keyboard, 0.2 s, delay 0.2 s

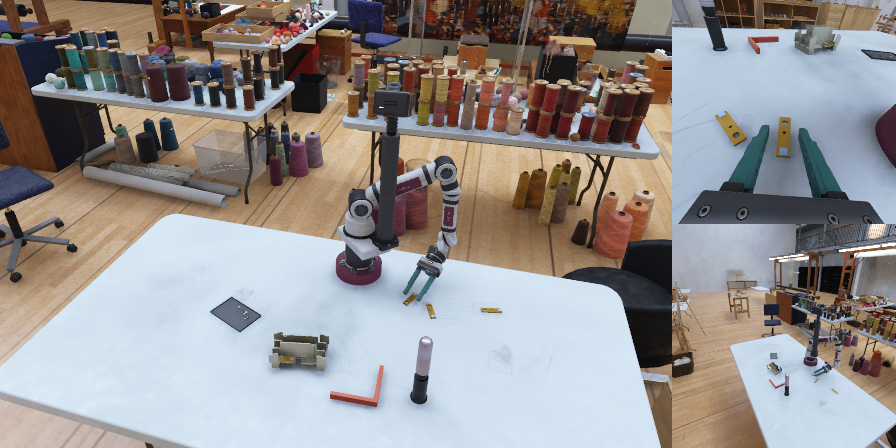R 263 1156 1316, -55 52 -65, -77 0 64, 42. Camera 1174, 0 55 84, 100 0 0

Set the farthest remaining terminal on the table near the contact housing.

> d24 r13 s6 i1 q3 z38
